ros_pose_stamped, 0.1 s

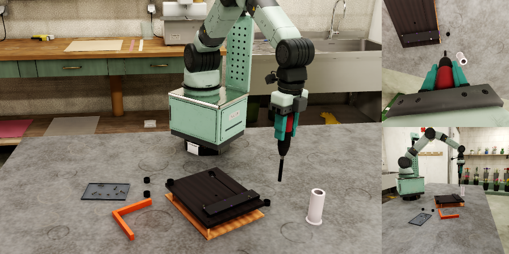R 261 460 286, -1 -1 -100, -96 27 0, 34. Camera 1141 840 712, -71 -58 -40, -63 78 0
pose: {position: {x: 0.2607, y: 0.4602, z: 0.2863}, orientation: {x: 0.605, y: -0.796, z: 0.002, w: 0.005}}
gripper: {position: 0.0337}

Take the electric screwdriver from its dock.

pose: {position: {x: 0.2815, y: 0.4240, z: 0.2817}, orientation: {x: 0.478, y: -0.878, z: 0.000, w: 0.005}}
gripper: {position: 0.0237}
